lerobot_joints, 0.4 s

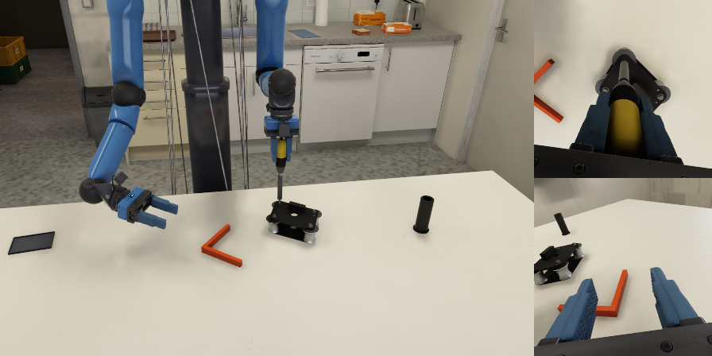R joints 21 5 56 82 -81 63, 479 -134 137, 41 89 -19, 91 -42 -1, 60. L joints -3 -18 128 0 -105 3, 334 202 217, 8 -1 -100, 0 100 -1, 30. Torso joints 819. Base. Camera 1479 -25 802, -86 14 -49, 16 99 1
{"right_j1.pos": 20.9, "right_j2.pos": 5.0, "right_j3.pos": 56.3, "right_j4.pos": 82.0, "right_j5.pos": -81.4, "right_j6.pos": 62.9, "right_grip.pos": 64, "left_j1.pos": -3.0, "left_j2.pos": -17.9, "left_j3.pos": 127.8, "left_j4.pos": 0.1, "left_j5.pos": -105.0, "left_j6.pos": 2.9, "left_grip.pos": 32, "t1.pos": 819.0, "forward.pos": 0.0, "left.pos": 0.0, "turn_left.pos": 0.0}

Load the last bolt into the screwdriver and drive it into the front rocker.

{"right_j1.pos": 20.9, "right_j2.pos": 4.9, "right_j3.pos": 56.3, "right_j4.pos": 82.0, "right_j5.pos": -81.4, "right_j6.pos": 62.9, "right_grip.pos": 64, "left_j1.pos": -3.1, "left_j2.pos": -18.2, "left_j3.pos": 126.2, "left_j4.pos": 0.0, "left_j5.pos": -103.1, "left_j6.pos": 3.0, "left_grip.pos": 0, "t1.pos": 819.1, "forward.pos": 0.0, "left.pos": 0.0, "turn_left.pos": 0.0}
